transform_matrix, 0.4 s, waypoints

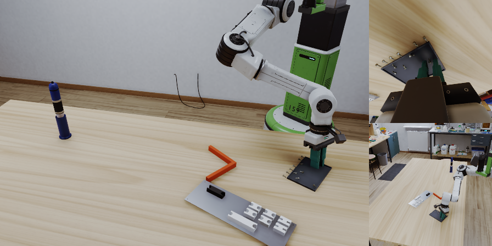R 606 427 18, 3 17 -98, -98 19 0, 15. Base. Camera 1517 776 721, -56 -64 -53, -75 66 0
matrix: -0.185 -0.982 0.033 0.606 -0.967 0.188 0.170 0.427 -0.173 -0.001 -0.985 0.018; gripper: 0.015
base: 0.000 0.000 0.000

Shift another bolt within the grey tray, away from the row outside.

matrix: -0.185 -0.982 0.034 0.606 -0.967 0.188 0.170 0.427 -0.173 -0.002 -0.985 0.019; gripper: 0.006
